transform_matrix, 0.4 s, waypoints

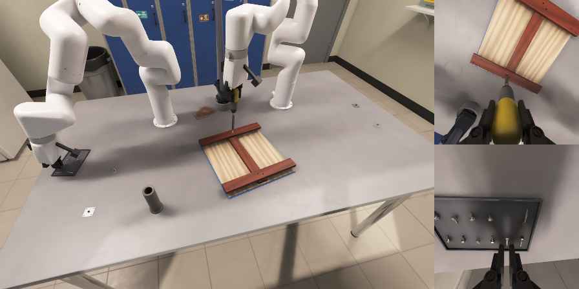R 284 -775 40, -6 -25 -97, 98 -20 0, 8. L 269 -20 241, 0 0 -100, 61 -79 0, 34. Camera 940 -231 658, -69 14 -71, 22 98 -2
right matrix: 0.197 0.979 -0.056 0.284 0.946 -0.205 -0.251 -0.775 -0.257 -0.003 -0.966 0.040; gripper: 0.008
left matrix: 0.792 0.610 0.005 0.269 0.610 -0.792 0.001 -0.020 0.004 0.002 -1.000 0.241; gripper: 0.034

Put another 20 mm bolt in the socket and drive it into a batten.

right matrix: 0.197 0.979 -0.055 0.285 0.946 -0.205 -0.252 -0.773 -0.258 -0.003 -0.966 0.031; gripper: 0.009
left matrix: 0.792 0.610 0.005 0.269 0.610 -0.792 0.001 -0.020 0.004 0.002 -1.000 0.238; gripper: 0.000
